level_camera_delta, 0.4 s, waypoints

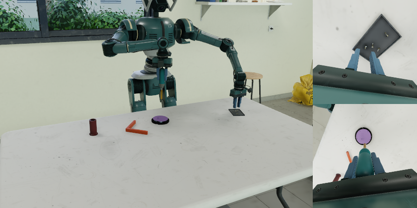R 39 449 1691, 0 100 0, 96 0 -26, 33. L 561 694 1900, 0 100 1, -86 0 -51, 27. Base. Camera 1491, 0 34 94, 100 -1 0

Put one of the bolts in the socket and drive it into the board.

R501499501500500500482 L499503500500500500482 B500500500
